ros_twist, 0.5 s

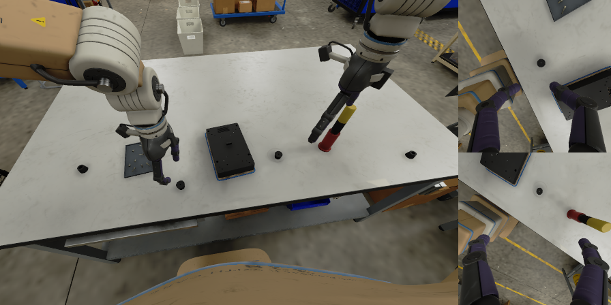R 370 -292 277, 1 0 -100, 57 -82 1, 126, tips 0 -84 141, 0 83 141. L 367 100 161, -1 1 -100, 95 -30 -1, 50, tips 0 34 146, 0 -33 146. Base. Head -8 54. Camera 96 -12 577, 58 -9 -81, -15 -99 0

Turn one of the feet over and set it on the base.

right_twist: {linear: {x: 0.000, y: 0.000, z: 0.000}, angular: {x: 0.00, y: 0.00, z: 0.00}}
right_gripper: {position: 0.126}
right_thumb: {thumb_x: 0.000, thumb_y: 0.000, thumb_z: 0.000}
right_index: {index_x: 0.000, index_y: 0.000, index_z: 0.000}
left_twist: {linear: {x: 0.047, y: 0.017, z: -0.166}, angular: {x: 0.01, y: -0.01, z: 0.59}}
left_gripper: {position: 0.050}
left_thumb: {thumb_x: 0.000, thumb_y: 0.000, thumb_z: 0.000}
left_index: {index_x: 0.000, index_y: 0.000, index_z: 0.000}
cmd_vel: {linear: {x: 0.000, y: 0.000}, angular: {z: 0.000}}
head: {pan: 0.00, tilt: 0.00}
